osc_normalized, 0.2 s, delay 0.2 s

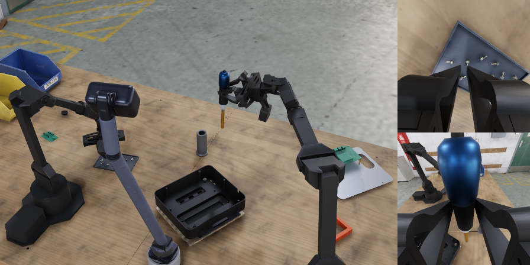R 413 -17 382, -2 95 -32, 100 2 1, 29. L 315 411 28, 0 0 -100, 61 -79 0, 9. Camera -810 -521 1282, 70 34 -63, 42 -91 -2

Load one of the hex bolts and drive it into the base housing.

[-0.001, 0.005, -0.088, -0.007, 0.007, 0.034, 0.25, 0.000, 0.000, 0.000, 0.000, 0.000, 0.000, 0.73]
